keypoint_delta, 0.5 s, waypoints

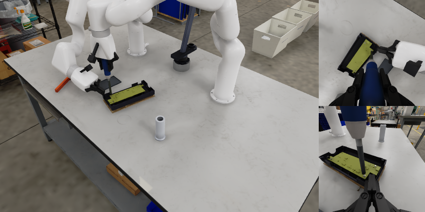R -291 755 977, 82 34 -46, -48 0 -87, 0. L -240 607 973, 0 100 1, -94 -1 35, 34. Camera 818, 0 66 75, 100 0 0

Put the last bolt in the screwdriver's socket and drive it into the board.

R501502500499501501499501501 L499498500531501488468501512
